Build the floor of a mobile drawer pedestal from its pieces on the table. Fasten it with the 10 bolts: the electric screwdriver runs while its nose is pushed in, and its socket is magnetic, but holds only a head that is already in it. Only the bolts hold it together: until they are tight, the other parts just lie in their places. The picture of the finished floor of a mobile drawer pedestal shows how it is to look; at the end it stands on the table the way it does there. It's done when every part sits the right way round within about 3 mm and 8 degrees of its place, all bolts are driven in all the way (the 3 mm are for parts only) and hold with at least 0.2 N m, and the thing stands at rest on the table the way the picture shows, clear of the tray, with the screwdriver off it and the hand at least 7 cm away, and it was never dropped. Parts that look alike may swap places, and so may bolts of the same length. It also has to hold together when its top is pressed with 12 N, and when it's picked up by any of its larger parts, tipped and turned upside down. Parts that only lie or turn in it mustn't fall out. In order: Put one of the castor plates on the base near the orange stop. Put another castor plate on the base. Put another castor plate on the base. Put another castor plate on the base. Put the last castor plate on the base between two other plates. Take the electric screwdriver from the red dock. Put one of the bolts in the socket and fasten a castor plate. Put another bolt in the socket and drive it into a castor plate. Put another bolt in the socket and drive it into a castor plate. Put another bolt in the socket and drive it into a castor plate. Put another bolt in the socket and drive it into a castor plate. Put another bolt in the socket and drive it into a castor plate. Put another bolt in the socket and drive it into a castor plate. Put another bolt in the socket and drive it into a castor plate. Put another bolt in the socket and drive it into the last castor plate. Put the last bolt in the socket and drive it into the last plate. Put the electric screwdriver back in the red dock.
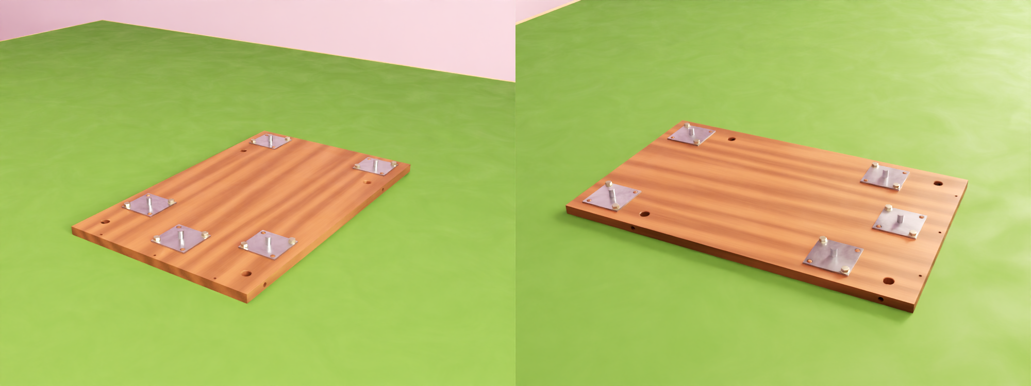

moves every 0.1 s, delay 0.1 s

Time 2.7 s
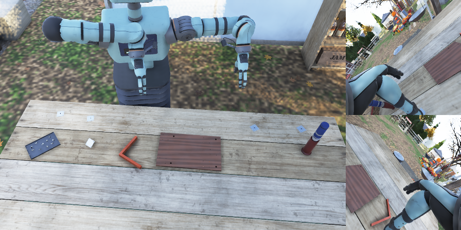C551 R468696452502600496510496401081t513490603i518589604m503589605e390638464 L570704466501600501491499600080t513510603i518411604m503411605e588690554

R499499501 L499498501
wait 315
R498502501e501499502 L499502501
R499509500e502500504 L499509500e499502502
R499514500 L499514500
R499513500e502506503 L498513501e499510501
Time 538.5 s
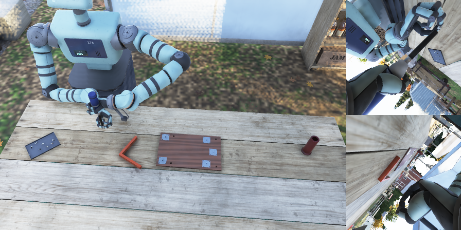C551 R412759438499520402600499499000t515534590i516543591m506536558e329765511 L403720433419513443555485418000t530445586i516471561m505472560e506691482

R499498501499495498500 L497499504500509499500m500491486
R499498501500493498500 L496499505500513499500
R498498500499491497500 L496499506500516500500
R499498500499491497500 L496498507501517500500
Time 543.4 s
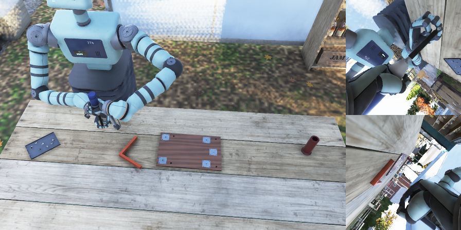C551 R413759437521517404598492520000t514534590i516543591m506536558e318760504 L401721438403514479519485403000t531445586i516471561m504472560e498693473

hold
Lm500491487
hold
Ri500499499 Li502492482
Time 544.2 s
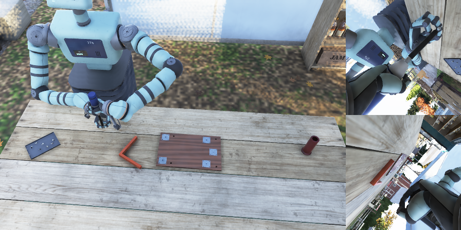C551 R413759437521517404598492520000t514534590i516543591m506536558e318760504 L401721438403514479519485403000t531445586i516471561m505472560e498693473

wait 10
Lm500491486
hold
hold
R499497502500502500500
R499496502500504500500
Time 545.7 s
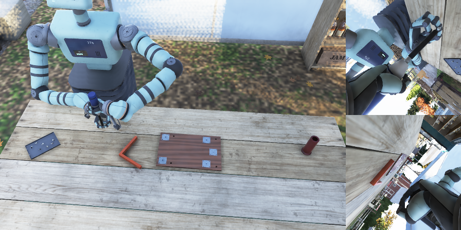C551 R413759437520517404598492519000t515534590i516543591m506536558e318760504 L401721438403514479519485403000t531445586i516471561m505472560e498693473

R499495502500504500500
R499495502500503500500
R499496502 Lm499491486
R499496502
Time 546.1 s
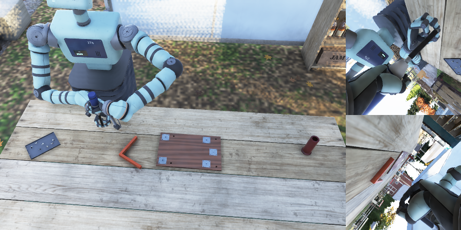C551 R412757438515517403599492514000t515534590i516543591m506536558e320762506 L401721438403514479519485403000t531445586i516471561m505472560e498693473

R499496501
hold
R499498500
R500498499
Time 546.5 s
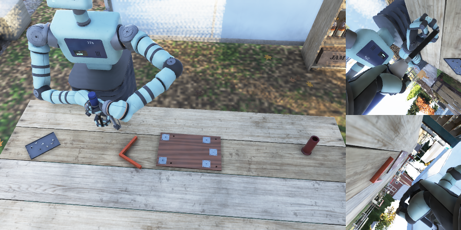C551 R412756438515517403599492514000t515534590i516543591m506536558e320762506 L401721438403514479519485403000t531445586i516471561m504472560e498693473

R500498500 Lm500491487
R500498502
R500498503
Lm501491486
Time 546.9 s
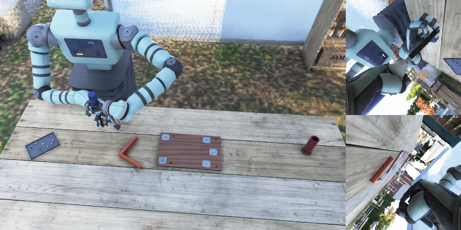C551 R413756438515517403599492514000t515534590i516543591m506536558e321762506 L401721438403514479519485403000t531445586i516471561m504472560e498693473

R499497502
R498497503
R497498502
R497498501
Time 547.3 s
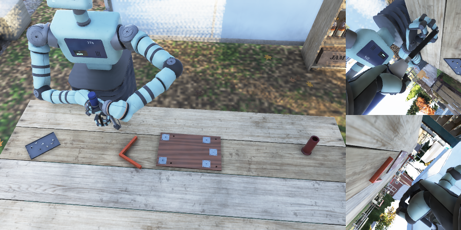C551 R412756438515517403599492514000t515534590i516543591m506536558e320762506 L401721438403514478519485403000t531445585i517471561m505472560e498693473

R498497501 L499498501499501500500i501492483
R498497501
R499497500
R500497500t500502500i500499500
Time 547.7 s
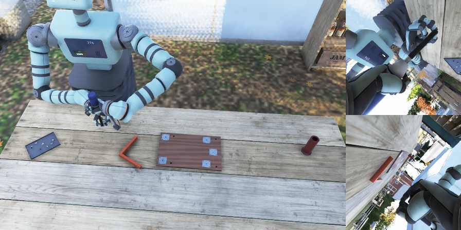C551 R412756438515517403599492514000t515534590i516543591m506536558e320762506 L401721438403513479519485403000t531445585i516471561m505472560e498693473

R501498500
hold
R500498501 Lm499491487
R499497502t500501499 Li501492482
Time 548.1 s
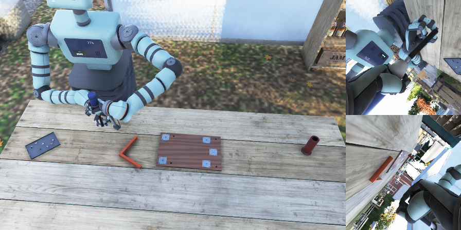C551 R412756438515517403599492514000t515535591i516543591m506536558e320761505 L401721438403513479519485403000t531445585i516471561m505472560e498693473

hold
hold
R500500500 Lt497491495
R500502500 L499498502501499500500
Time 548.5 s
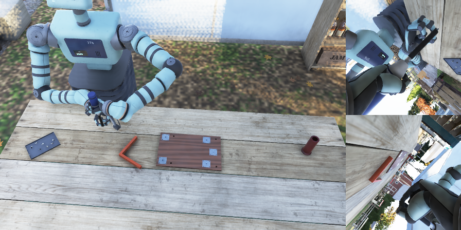C551 R412755438515517403599492514000t515535590i516543591m506536558e320762505 L401721438403514479519484403000t531445585i516471561m504472560e498693473

R500503501 Lm500491486
R499505501
R499506500
R499505500
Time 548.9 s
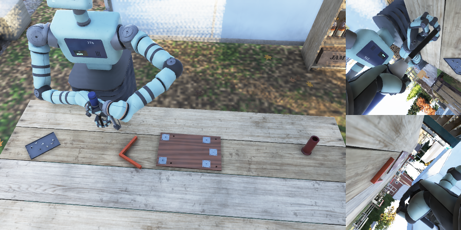C551 R412758438515517403599492514000t515535590i516543591m506536558e321762506 L401721438403513479519485403000t530445586i516471561m504472560e498693473

R499502501i500499500 Lm501491486
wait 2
Li502493482
hold
Lt498491493
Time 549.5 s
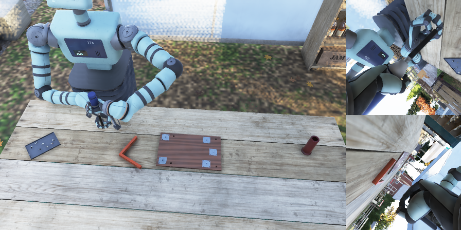C551 R412759438515517403599492514000t515534590i516543591m506536558e321763507 L401721438403513479519485403000t530445586i516471561m505472560e498693473

Lm500491486
hold
hold
hold
hold
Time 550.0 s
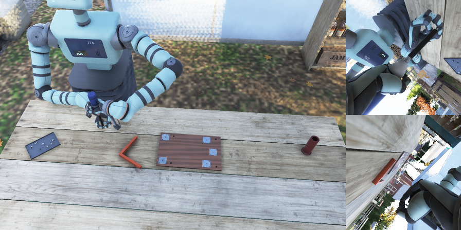C551 R412759438515517403599492514000t515534590i516543591m506536558e321762507 L401721438403513479519485403000t531445585i517471561m505472560e498693473

Lm499491486
Lt498492495
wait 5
Lm500491486
Li501493482
Lt497492495
hold
hold
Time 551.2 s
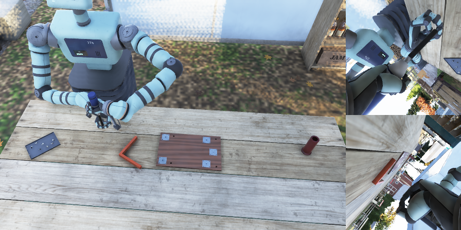C551 R412759438515517403599492514000t515534590i516543591m506536558e321762507 L401721438403513479519485403000t531445585i516471561m504472560e498693473

hold
hold
hold
hold
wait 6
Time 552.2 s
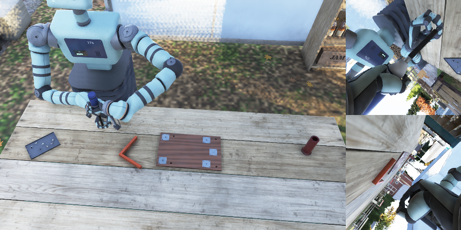C551 R412759438515517403599492514000t515534590i516543591m506536558e321762507 L401721438403513479519485403000t531445585i516471561m505472560e498693473

hold
Lm501491486
hold
hold
Lm500491486
Li501493481
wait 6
Lm499491486
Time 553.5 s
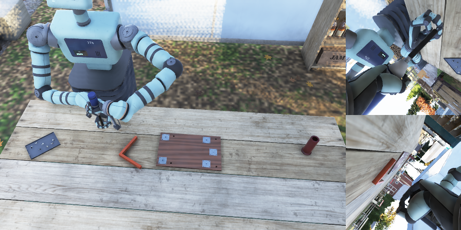C551 R412759438515517403599492514000t515534590i516543591m506536558e321762507 L401721438403513479519485403000t531445585i516471561m504472560e498693473

hold
hold
hold
hold
Lm500491486
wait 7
L500497501t498493496
R496501501500500501500t500500499i500501500m500500501 L504496501
R491504500500500503500t500496500i499505500m500500502 L510495500499500499500m501491486
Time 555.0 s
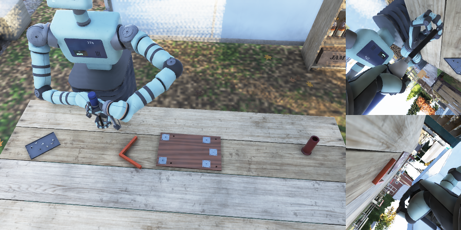C551 R412759438515517403599492514000t515534590i516543591m506536558e320762507 L401720438403513479519485403000t531445586i516471561m504472560e498693474

R484506499503500505500t500493501i499509501m500501503 L523495499
R479506499507500505500t500493501m500500502 L536495497500498499500e514492514
R479504499513500504500i499505500m500500502 L544497494500495499500
R479501498519500503500 L548498492500491499500m500491486
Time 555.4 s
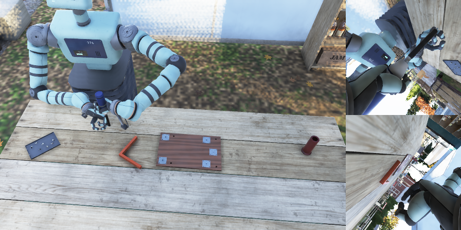C551 R406763437514523404599498514002t515529591i515550592m506537561e314760505 L411719436404513477521485403000t531445586i516471561m505472560e503691478

R480499498522500503500 L550497491500486500500
R481498498523500503500 L550496491500482500500
R481498497523498503500 L549497492500480499500
R481498496522495503500 L547498492500480499500
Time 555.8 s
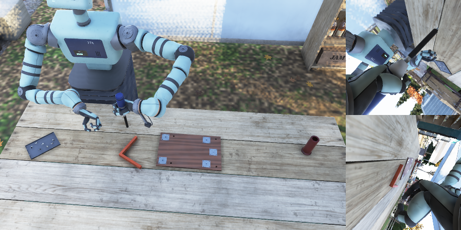C551 R397764437512552416599498513005t515527591i515552591m506537562e305750495 L434719431410513458540485410000t531445586i516471561m505472560e513687491

R482499496521492504500 L547500491500480499500
R483499497521489504500 L547502491500480499500m499491486
R483499497519487504500 L547505491500480500500
R481499497516486504500 L546507491500480500500
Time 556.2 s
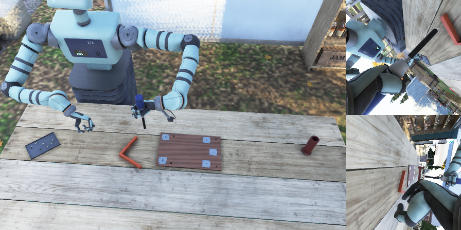C551 R390765436517577439597498524005t515527591i515552591m506537562e296732484 L456720426428514432566484426000t531445586i516471561m505472560e518683504

R478500496511483503500 L546508492500480499500
R475500495507480502500 L546508493500480499500
R472500496503478501500 L545508494500480500500
R471501496501477500500 L545509495501480500500m500491486
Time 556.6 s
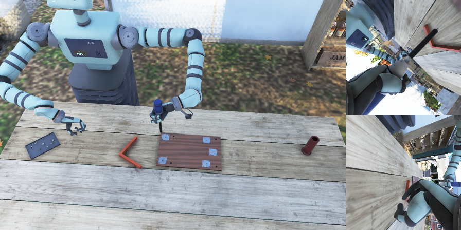C551 R381766435526587458588497548005t515527591i515552591m506537562e292720480 L478724420451513414585484450000t531445586i516471561m504472560e520680511

R471502496501476500500 L546509495501480499500
R472502495500476500500 L546509495500481499500i502493481
R473501495500476500500 L546510496500481500500
R473502496501477501500 L546511499500480500500
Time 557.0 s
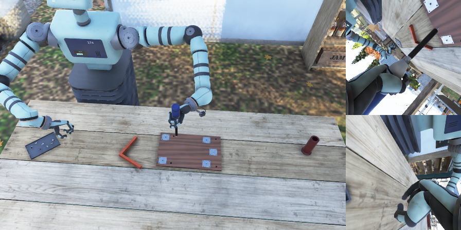C551 R369767432539587471565496575005t515527591i515552591m506537562e291720481 L500729416478513403596484476000t531445586i516471561m504472560e521679515

R474503496502478504500 L546512500500480500500
R475503495503480508500 L546512499500480500500e500505496
R476504496505484513500 L546512497500483499500
R476506497506488517500 L545511495501487499500i501493481
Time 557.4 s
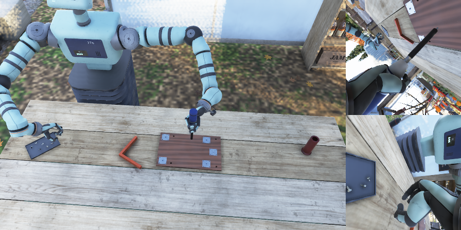C551 R358768430541590487537496593005t515527591i515552591m506537562e296717476 L522735415508513401599484505000t531445586i517471561m504472560e521681515

R477509498506493520500 L541512495501492500500m501491486
R478513499506498522500 L534513496
R480517498505499520500 L522514498500498500500
R482519497503499516500 L512514500
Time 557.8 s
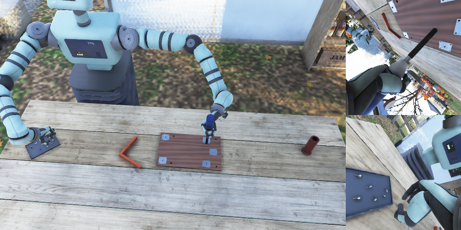C551 R347773429516599501528495596005t515527591i515552591m506537562e304712471 L542741412519513403597484517000t531445586i517471561m505472560e521690509

R487517499502500510500 L505510500
R493512501501500505500 L501506501
R496506502 L499502502m500491486
R498501502 L499499502
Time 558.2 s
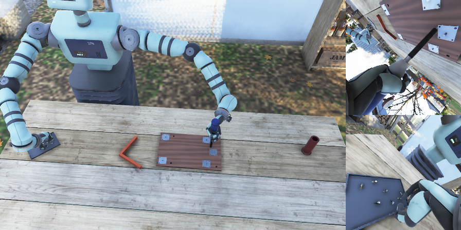C551 R341781428500600505528495596005t515527591i515552591m506537562e311715469 L546747411520513403597484518000t531445586i517471561m505472560e520696506

hold
hold
L498497501501500501500
hold
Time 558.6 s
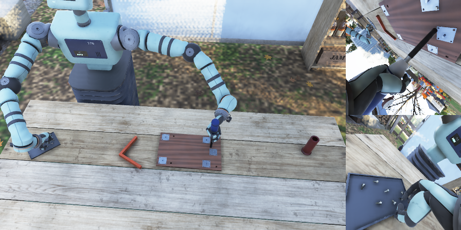C551 R341781428499600505528495596005t515527591i515552591m506537562e311715469 L546747412521513403597484518000t531445586i517471561m505472560e520697506

Lm499491486
hold
L499497502
hold
hold
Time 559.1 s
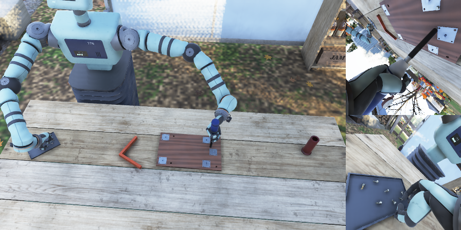C551 R341781428499600505528496596005t515527591i515552591m506537562e311715469 L546747411520513403597485518000t531445586i516471561m504472560e520697506

hold
hold
Lm500491486
hold
hold
Lm501491486
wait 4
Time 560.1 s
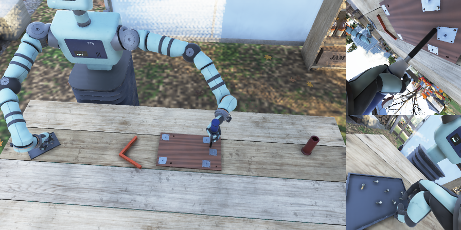C551 R341781428499600505528496596005t515527591i515552591m506537562e311715469 L546747411520513403597485518000t531445586i517471561m505472560e520697506

hold
hold
hold
Lm500491485
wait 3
Lm499491486
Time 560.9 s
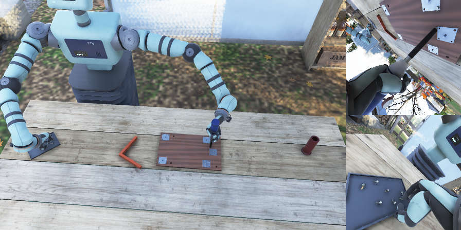C551 R341781428499600505528496596005t515527591i515552591m506537562e311715469 L546747411520513403597485518000t531445586i516471561m504472560e520697506

hold
hold
Lm500491486
hold
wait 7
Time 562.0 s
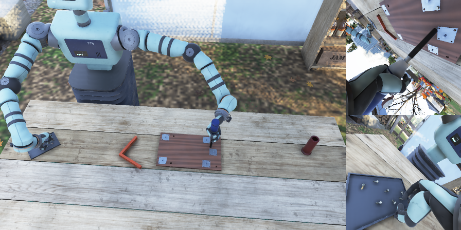C551 R341781428499600505528496596005t515527591i515552591m506537562e311715469 L546747411520513403597485518000t531445586i516471561m504472560e520697506

hold
hold
Lm501491486
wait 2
Li500493481
Lm500491486
hold
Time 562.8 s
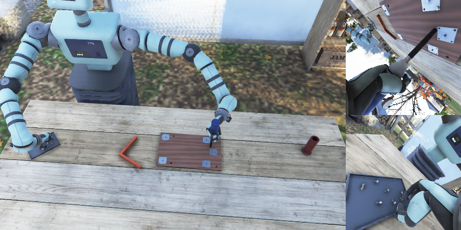C551 R341781428499600505528496596005t515527591i515552591m506537562e311715469 L546747411520513403597485518000t531445586i516471561m505472560e520697506

Li501493481
hold
hold
hold
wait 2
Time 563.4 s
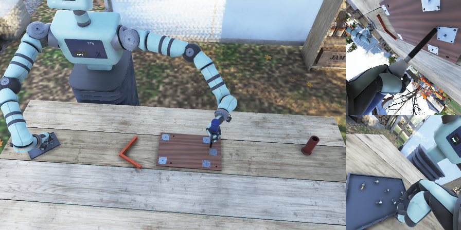C551 R341781428499600505528496596005t515527591i515552591m506537562e311715469 L546747411520513403597485518000t531445586i516471561m505472560e520697506

L498497501
L498498499
L499499498
L499499499
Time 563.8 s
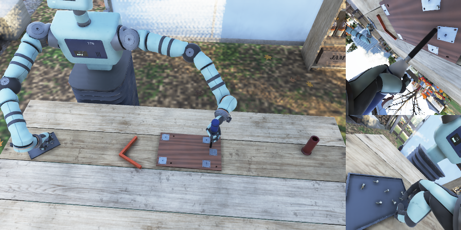C551 R341781428499600505528496596005t515527591i515552591m506537562e311715469 L546747411520513403597485518000t531445586i516471561m505472560e520697505

L498499501
L498500502m499491487
hold
L499499502
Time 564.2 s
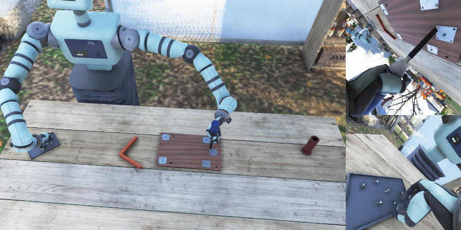C551 R341781428499600505528496596005t515527591i515552591m506537562e311715469 L546749410520514403597485518000t531445586i516471561m505472560e520698504

L499499502
L498500501
L498500501
Lm501491487
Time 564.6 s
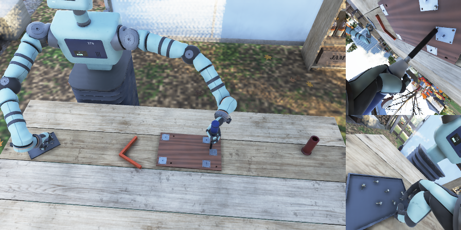C551 R341781428500600505528496596005t515527591i515552591m506537562e311715469 L546749410520514403597485518000t531445586i516471561m504472560e520699504

Li502493481
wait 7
Li501493481
L499498502
L499497501
L498498501
L497498500
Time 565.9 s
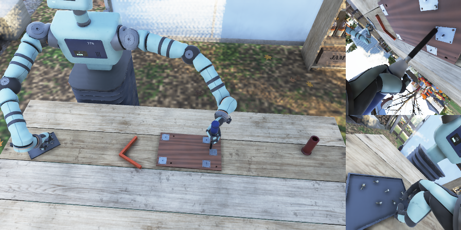C551 R341781428499600505528496596005t515527591i515552591m506537562e311715469 L546749410520514403597484518000t531445586i516471561m505472560e520699504

hold
L497498501
L498499501m500491486
hold
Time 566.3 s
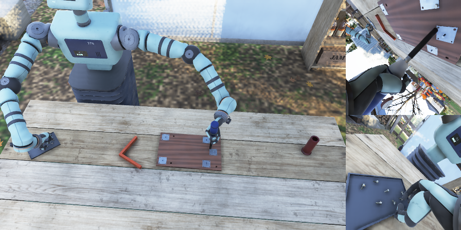C551 R341781428499600505528496596005t515527591i515552591m506537562e311715469 L545749410520514403597484518000t531445586i516471561m505472560e520698504

L499500502t497493495
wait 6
Lt498493496
hold
hold
hold
hold
L500498501
hold
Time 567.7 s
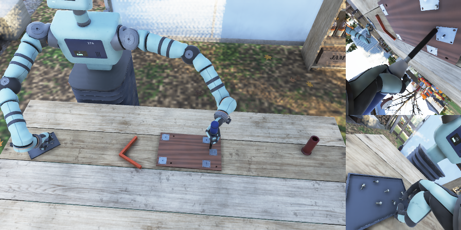C551 R341781428499600505528496596005t515527591i515552591m506537562e311715469 L546749410520514403597484518000t530445586i516471561m505472560e520699504

hold
hold
L500498501i502493481
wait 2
L498499501t498493496
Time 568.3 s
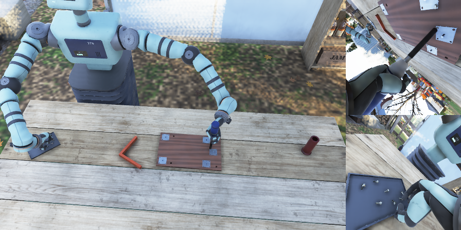C551 R341781428499600505528496596005t515527591i515552591m506537562e311715469 L546749410520514403597485518000t531445586i517471561m505472560e519699504

hold
L498499502
hold
Li501493481
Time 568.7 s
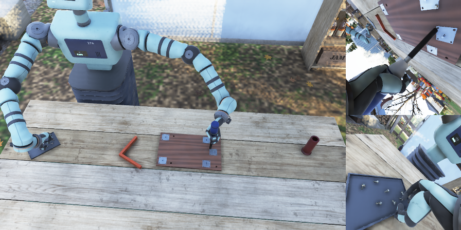C551 R341781428499600505528496596005t515527591i515552591m506537562e311715469 L546749410520514403597485518000t531445586i516471561m504472560e519699504

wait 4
Lt498492495
hold
hold
Lm499491486
L499498501
L499496501
L499494502m500491486
L498492504
L498493505
L498495504
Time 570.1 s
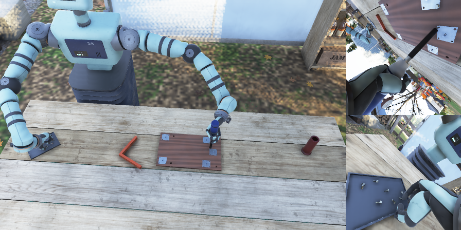C551 R341781428499600505528496596005t515527591i515552591m506537562e311715469 L546748411520514403597485518000t531445586i516471561m504472560e520697505

L498496503
hold
hold
Lm501491486
hold
